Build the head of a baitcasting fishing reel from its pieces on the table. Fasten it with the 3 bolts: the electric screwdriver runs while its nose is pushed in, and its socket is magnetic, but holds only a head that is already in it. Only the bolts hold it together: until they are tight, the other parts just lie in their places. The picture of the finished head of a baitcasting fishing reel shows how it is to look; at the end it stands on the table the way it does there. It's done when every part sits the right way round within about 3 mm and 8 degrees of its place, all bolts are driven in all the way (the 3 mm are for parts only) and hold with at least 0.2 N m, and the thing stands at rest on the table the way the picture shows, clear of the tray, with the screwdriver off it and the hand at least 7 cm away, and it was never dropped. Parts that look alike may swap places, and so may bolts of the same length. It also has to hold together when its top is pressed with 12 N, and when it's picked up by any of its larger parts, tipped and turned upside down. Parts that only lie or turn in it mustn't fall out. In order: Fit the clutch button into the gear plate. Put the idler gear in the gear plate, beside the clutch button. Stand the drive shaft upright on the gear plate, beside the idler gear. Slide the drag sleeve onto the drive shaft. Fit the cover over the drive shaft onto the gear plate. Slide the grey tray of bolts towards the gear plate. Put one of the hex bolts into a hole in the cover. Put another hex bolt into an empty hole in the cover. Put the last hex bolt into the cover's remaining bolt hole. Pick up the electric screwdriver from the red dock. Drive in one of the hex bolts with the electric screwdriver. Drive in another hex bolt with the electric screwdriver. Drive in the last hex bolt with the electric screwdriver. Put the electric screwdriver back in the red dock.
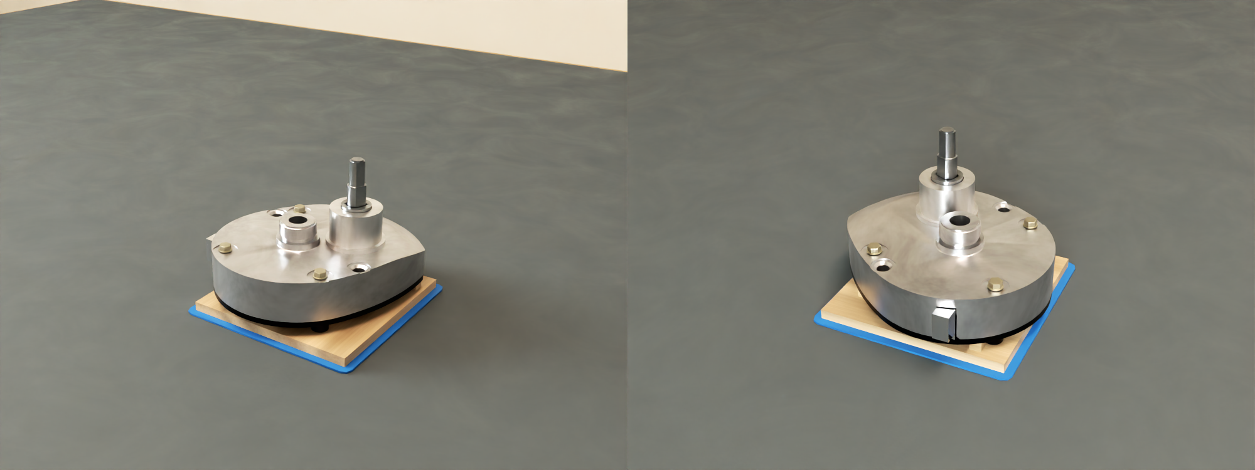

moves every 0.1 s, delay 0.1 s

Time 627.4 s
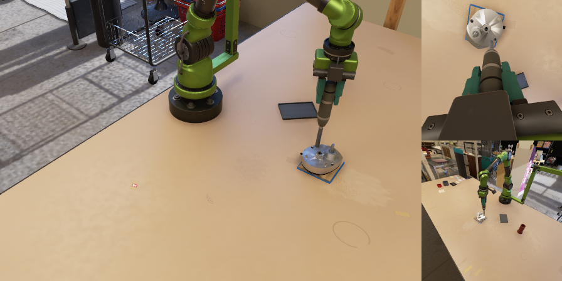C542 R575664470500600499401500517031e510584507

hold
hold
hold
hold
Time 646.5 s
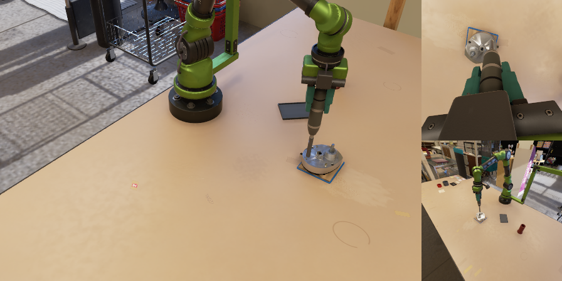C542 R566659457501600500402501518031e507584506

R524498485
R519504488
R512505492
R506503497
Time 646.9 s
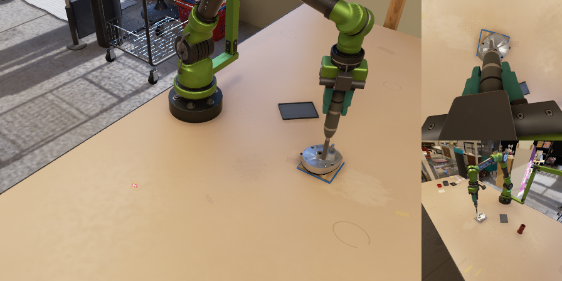C542 R575658452501600500402501518031e514588499

hold
hold
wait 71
R501500500
hold
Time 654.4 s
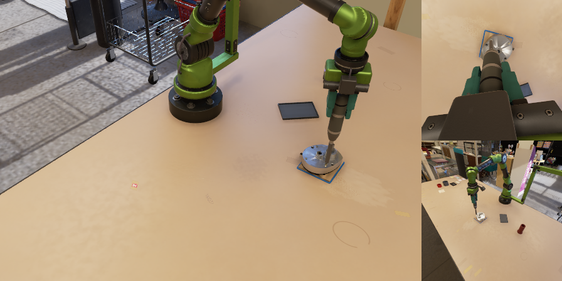C542 R576659451501600500402501518031e515589498

R501501501499501501500
R501501501
R501501501500500501500
R501501500
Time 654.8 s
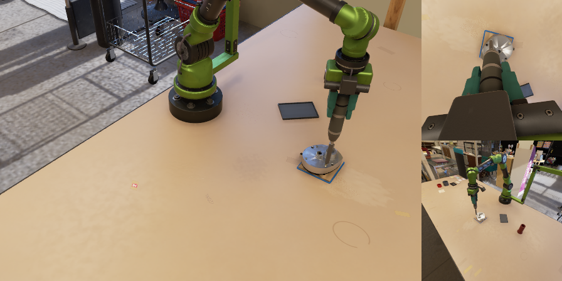C542 R577660451500600499402501519031e515589498

R501502500
R500503500
R500503500
R500503500
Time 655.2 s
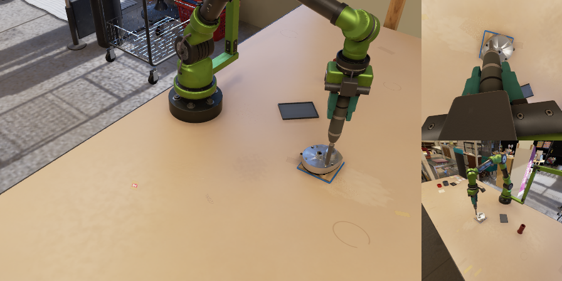C542 R577661451500600499402500518031e516589498

R500504500
R500504500
R499505500
R499505500
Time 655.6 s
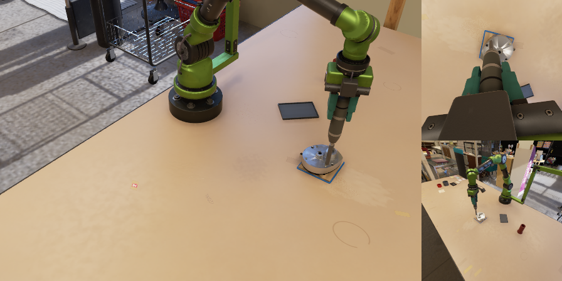C542 R577661451500600499402500518031e516589498

R499505500
R500506501
R501506502
R501506501
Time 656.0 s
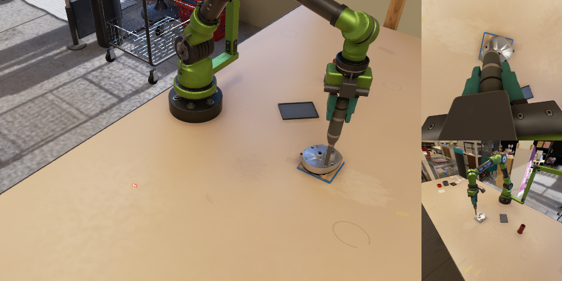C542 R577662451498600499402499519031e516589497

hold
hold
hold
hold
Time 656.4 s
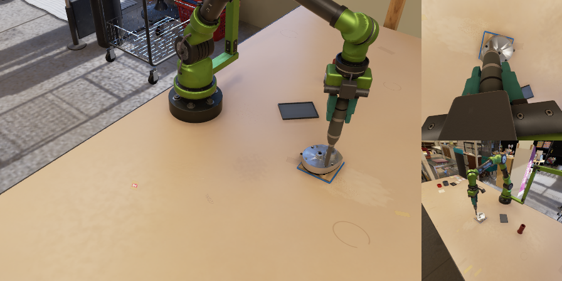C542 R577662451500600499402500518031e516589497

R500504500
hold
hold
R500505500
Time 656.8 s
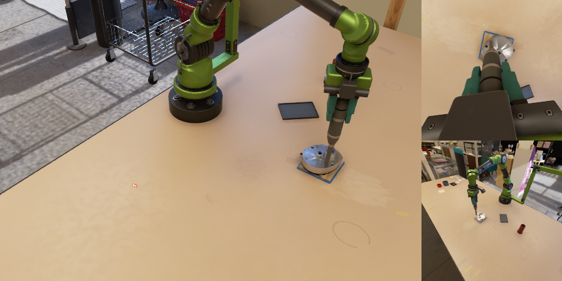C542 R577662451500600499402500518031e516589497

hold
hold
hold
hold
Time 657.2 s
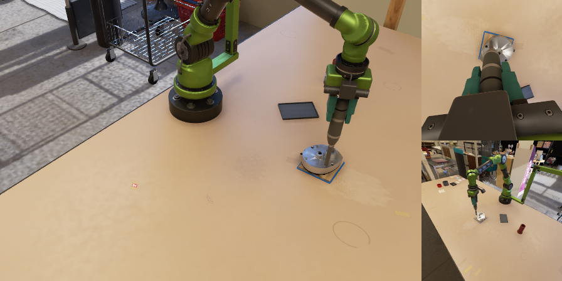C542 R577663451500600499402500518031e516589497

R500505500
hold
hold
hold
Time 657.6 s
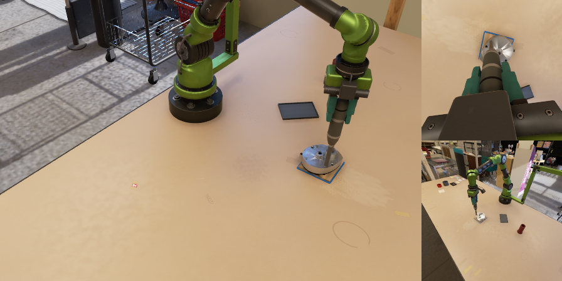C542 R577663451500600499402500518031e516589497

hold
hold
R500505500
hold
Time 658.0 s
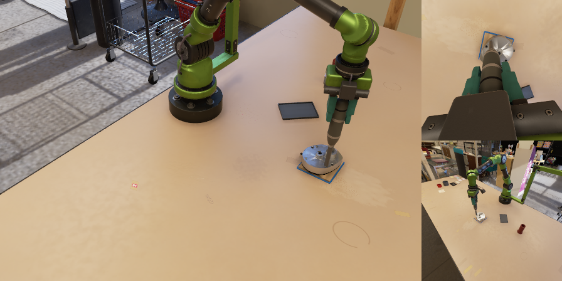C542 R577663451500600499402500518031e516589497

hold
hold
R500505500
hold
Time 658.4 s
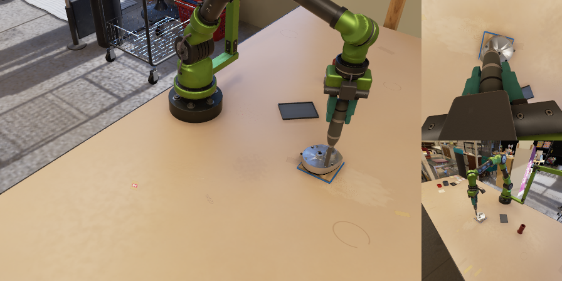C542 R577663451500600499402500518031e516589497

hold
hold
hold
R500505500
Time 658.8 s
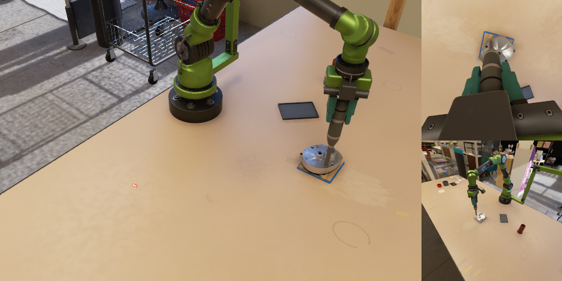C542 R577663451500600499402500518031e516589497

hold
hold
hold
R500505500
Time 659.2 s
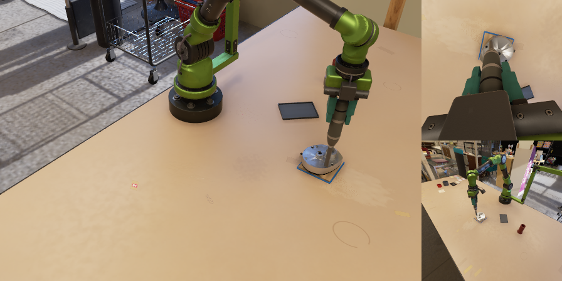C542 R577663451500600499402500518031e516590497

hold
hold
hold
hold
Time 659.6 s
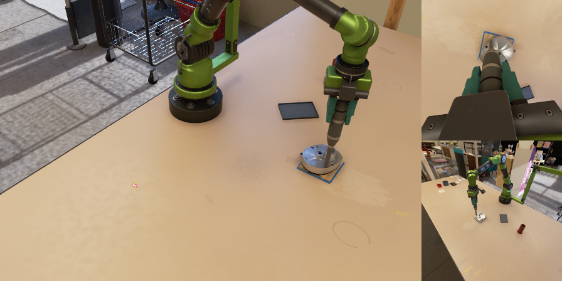C542 R577663451499600499402500518031e516590497

R500505500
hold
hold
hold
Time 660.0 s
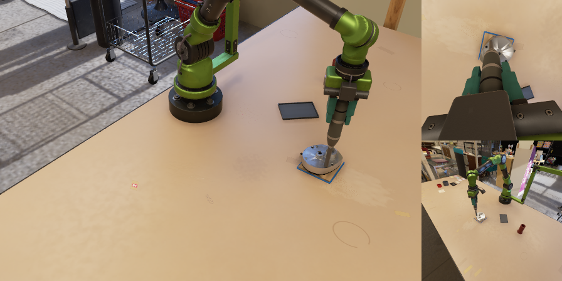C542 R577664451499600499402500518031e516590497

hold
hold
hold
hold
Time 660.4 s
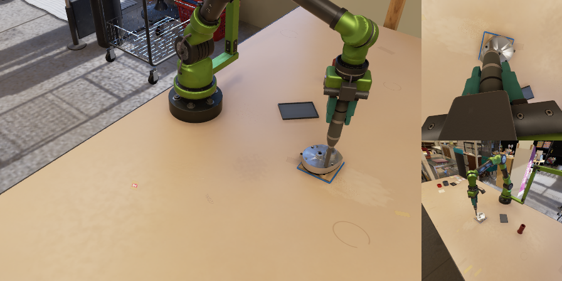C542 R577664451499600499402500518031e516590497

hold
hold
hold
hold
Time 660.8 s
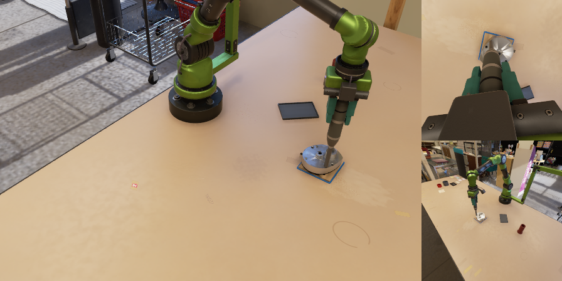C542 R577664451499600499402500518031e516590497

hold
hold
hold
hold
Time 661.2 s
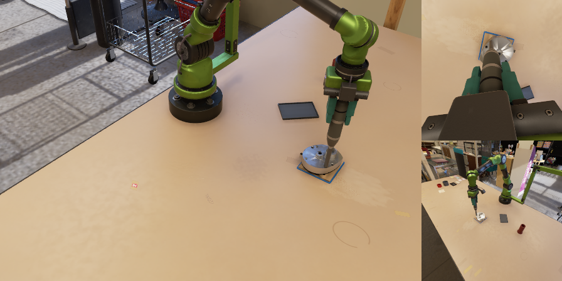C542 R577664451500600499402500518031e516590497

hold
hold
hold
hold
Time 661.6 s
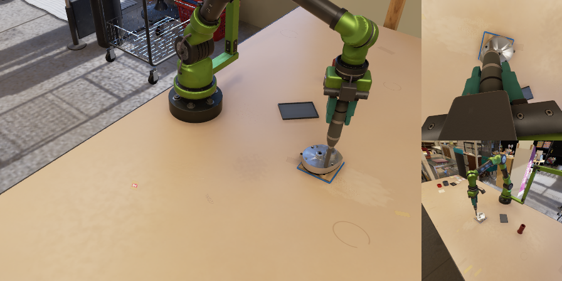C542 R577664451499600499402500518031e516590497

hold
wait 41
R500503500
R500501500
R500499500
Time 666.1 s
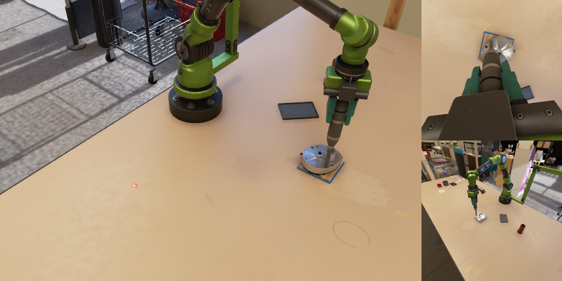C542 R577664451500600499402500518031e516590497

R500498500
R500497500
R500494501
R500488500
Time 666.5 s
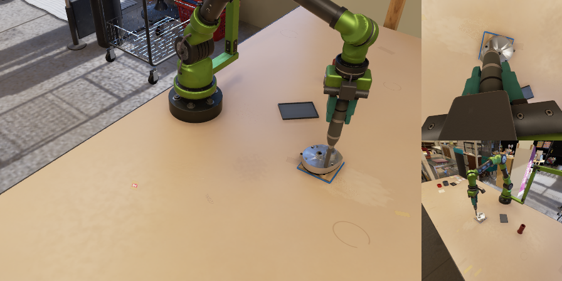C542 R577663451500600499402500518031e516589497

R501481500
R501475503
R503470512
R505469522
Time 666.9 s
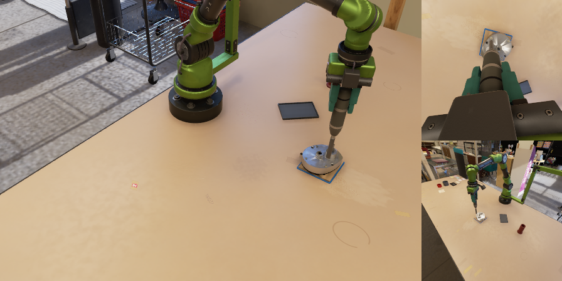C542 R577654452500600499402500519031e516589499

R508471533
R511475540
R512480544
R513485546
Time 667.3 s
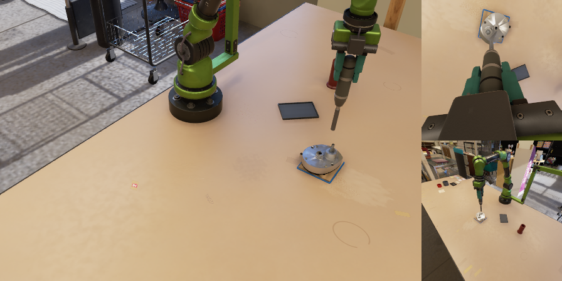C542 R581642467500600499402500519031e514586505

R513489547
R513492548
R513496548
R513499548
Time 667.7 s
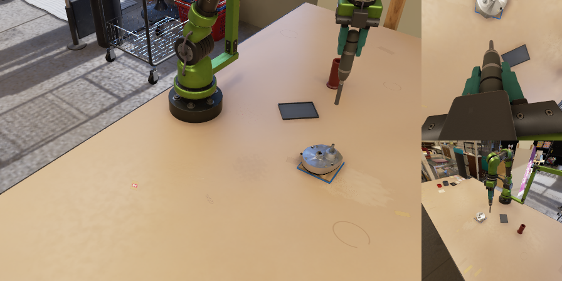C542 R587638488500600499402500519031e513584512

R513499548
R513499548
R513499549
R513499548
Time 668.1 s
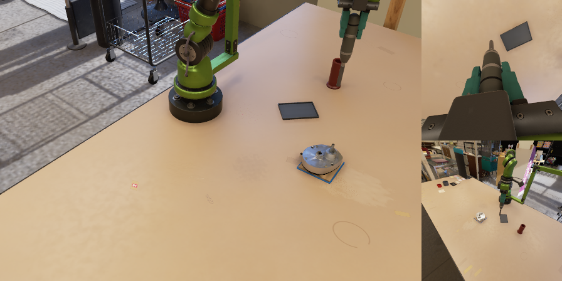C542 R593638510500600499402500519031e515584517

R513500549
R513501548e515506505
R513502549
R513503547
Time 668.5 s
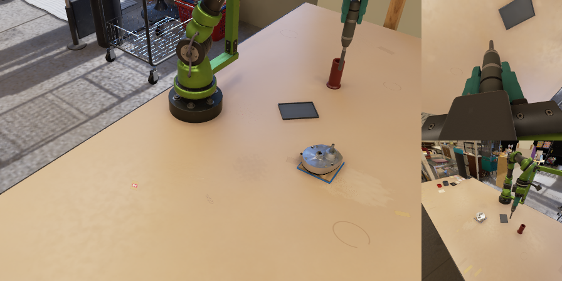C542 R599638531500600499402500519031e521586520

R512504545
R510505540501500499500
R509506534
R507507526
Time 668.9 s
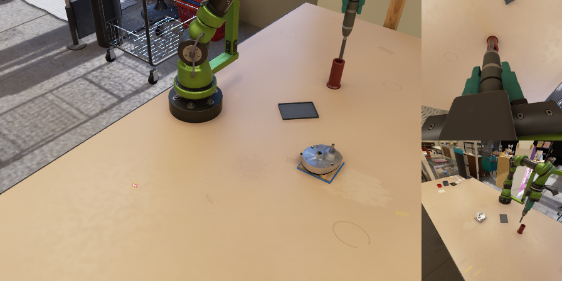C542 R604641550501600499402501519031e529590525

R504510516
R502510508
hold
hold
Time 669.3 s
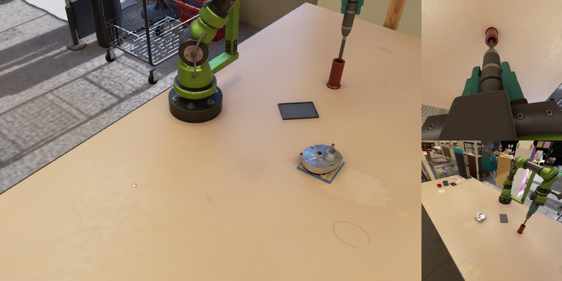C542 R606645557501600500402501519031e533592528

hold
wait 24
R500500500
R501502500500500501500
R501504500
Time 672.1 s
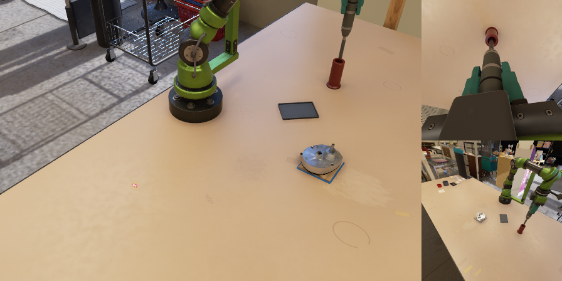C542 R606645557501600500402501519031e533592528

R500507501
R500510501
R500512500
R500516500
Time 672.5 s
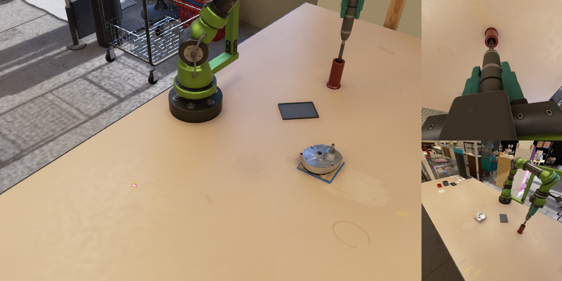C542 R606649557500600500402500519031e534592528

R500520500
R500523500
R500524500
R499523500
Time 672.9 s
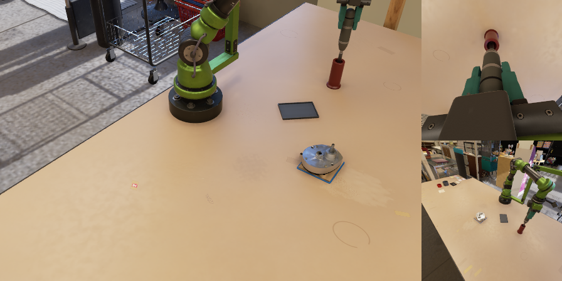C542 R606659557500600500402500519031e534593527

R499520499
R500517500
R500513500
R500509500
